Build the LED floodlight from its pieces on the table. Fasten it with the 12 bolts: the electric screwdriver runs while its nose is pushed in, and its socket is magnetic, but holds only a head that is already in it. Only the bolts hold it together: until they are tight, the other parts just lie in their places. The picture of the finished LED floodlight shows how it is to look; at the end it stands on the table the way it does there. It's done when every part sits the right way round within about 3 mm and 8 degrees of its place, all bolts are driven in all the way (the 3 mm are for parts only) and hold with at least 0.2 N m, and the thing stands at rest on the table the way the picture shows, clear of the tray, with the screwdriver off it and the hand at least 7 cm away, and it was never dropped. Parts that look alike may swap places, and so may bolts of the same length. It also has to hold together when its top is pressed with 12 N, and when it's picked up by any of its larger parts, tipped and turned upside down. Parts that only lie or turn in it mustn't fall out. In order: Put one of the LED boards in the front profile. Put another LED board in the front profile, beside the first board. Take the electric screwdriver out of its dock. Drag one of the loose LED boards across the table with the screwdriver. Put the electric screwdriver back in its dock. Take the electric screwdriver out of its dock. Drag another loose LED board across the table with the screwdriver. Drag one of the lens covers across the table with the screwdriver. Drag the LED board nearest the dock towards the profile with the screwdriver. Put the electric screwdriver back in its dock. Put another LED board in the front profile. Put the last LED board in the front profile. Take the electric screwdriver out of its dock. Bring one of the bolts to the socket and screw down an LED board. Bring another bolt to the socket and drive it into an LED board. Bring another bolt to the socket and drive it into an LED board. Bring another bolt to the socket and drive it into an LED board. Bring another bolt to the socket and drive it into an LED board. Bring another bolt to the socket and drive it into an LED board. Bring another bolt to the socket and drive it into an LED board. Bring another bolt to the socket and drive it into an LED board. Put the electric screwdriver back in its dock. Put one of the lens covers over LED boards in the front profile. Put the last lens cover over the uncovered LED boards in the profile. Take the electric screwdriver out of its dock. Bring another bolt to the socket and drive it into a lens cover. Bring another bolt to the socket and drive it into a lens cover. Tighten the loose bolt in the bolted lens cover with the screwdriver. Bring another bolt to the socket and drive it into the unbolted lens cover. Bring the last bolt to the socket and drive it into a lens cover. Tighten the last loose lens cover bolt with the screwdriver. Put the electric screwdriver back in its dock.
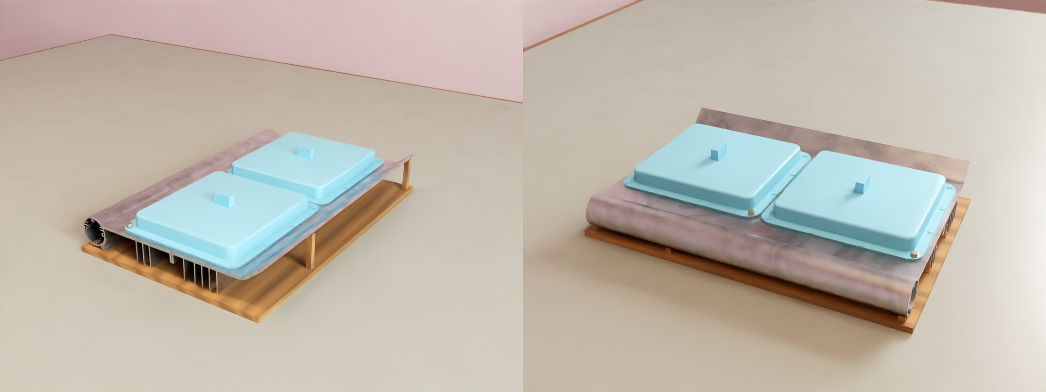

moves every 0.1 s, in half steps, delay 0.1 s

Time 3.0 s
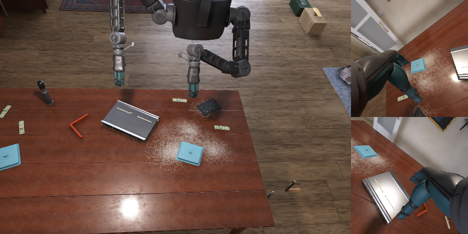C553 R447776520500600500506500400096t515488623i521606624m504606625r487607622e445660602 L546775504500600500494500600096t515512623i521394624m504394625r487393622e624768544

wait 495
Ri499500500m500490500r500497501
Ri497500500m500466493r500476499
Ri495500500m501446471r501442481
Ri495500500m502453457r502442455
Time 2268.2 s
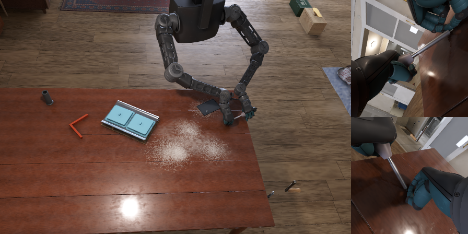C553 R619856504500600500543500410000t517541606i520550607m507545563r490543556e522777537 L660848507549574454508549587000t536439604i519466573m505467572r491470566e679790626

Re504494498 L517486507
L522486506
L518488504m501490485
Lr499488489
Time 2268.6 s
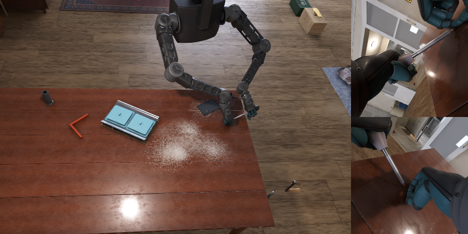C553 R619856504500600500543500410000t517541606i520550607m507545563r490543556e523776536 L663845508549574454508549587000t536439604i519466573m505467572r491470566e681788627

hold
Lr500488489
hold
hold
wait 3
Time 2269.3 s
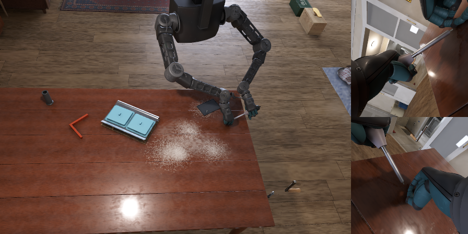C553 R619856504500600500543500410000t517541606i520550607m507545563r490543556e523776536 L664845508549574454508549587000t536439604i519466573m506467572r491470566e682788628

Lm500490485
hold
hold
hold
Lr498489489
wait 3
Lm499490485
hold
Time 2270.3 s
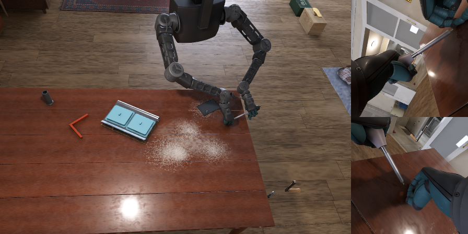C553 R619856504500600500543500410000t517541606i520550607m507545563r490543556e523776536 L664845508549574454508549587000t536439604i519466573m506467572r491470566e682788628

hold
hold
Lr500489489
hold
Lm500490486
hold
hold
hold
Lm501490485
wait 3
Lr499489489
R497488499 L505494502
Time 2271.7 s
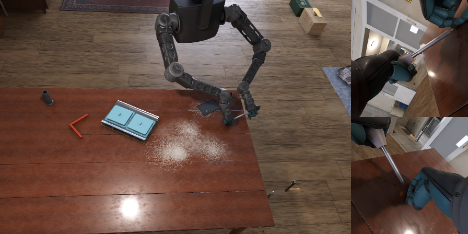C553 R619856504500600500543500410000t517541606i520550607m507545563r490543556e523776536 L664845508549574454508549587000t536439604i519466573m506467572r491470566e682788628

R493468499t504520486 L514486504m500490485
R481444490500502496500t503517489i503485489m500500499r500500499 L521470505501502497500
R464428481500502491500t504519487i504484487 L522452504502502495500
R444430469500502487500t503516489i503486489m500499501r500499501e419466476 L524430503501504490500
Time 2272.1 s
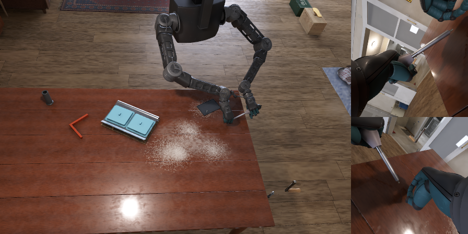C553 R617849504501600500543500410000t517541606i520550607m507545563r490543556e519774534 L666842509550573454509548587000t536439604i519466573m506467572r491470566e684786629

R429444461499504485500t501509495i501494495m500500502r500499505 L527412504502504487500
R415464453494506485500t500498500i499505500m500499506r500497509 L518408490503506480500
R409482449491506487500t500499501i498505501m500497509r500499507e401490501 L501412472504508470500e512462475
R403492448487504489500t500494501i497508501m500498508r500499505 L480416454506510460500
